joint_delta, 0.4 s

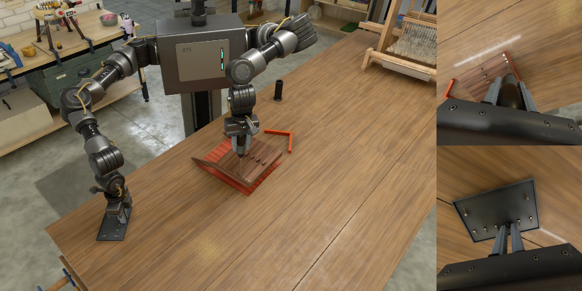R joints 89 37 -113 72 -67 6 49, 591 -380 15, 0 0 -100, -97 23 0, 9. L joints 118 7 -115 94 -67 26 -3, 525 70 227, 0 0 -100, 0 -100 0, 35. Torso joints 680. Base. Camera 1377 -139 1008, -74 11 -66, 17 98 -3

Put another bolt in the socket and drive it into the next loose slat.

R499500500499501500499501 L499500500500500498500490 B500500500
